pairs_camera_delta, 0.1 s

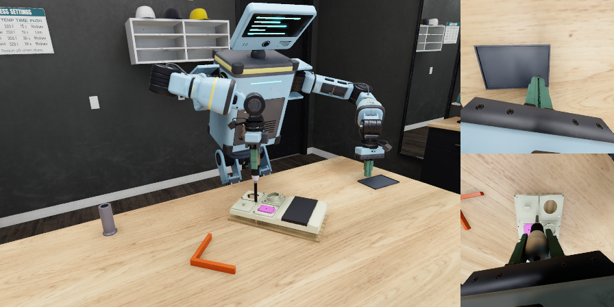R 89 35 955, 5 95 32, 26 -32 91, 34. L 613 90 1212, 3 98 21, -99 6 -14, 2. Base. Camera 1294, -5 -95 -31

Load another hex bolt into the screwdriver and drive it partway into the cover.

R: position x=+0 y=+5 z=+1 rotation rx=-0.2 ry=+0.0 rz=+0.0 grip=-34 | L: position x=-30 y=-5 z=-19 rotation rx=-8.2 ry=+3.7 rz=+3.0 grip=-2 | base forward=+0 left=+0 turn_left=+0.0
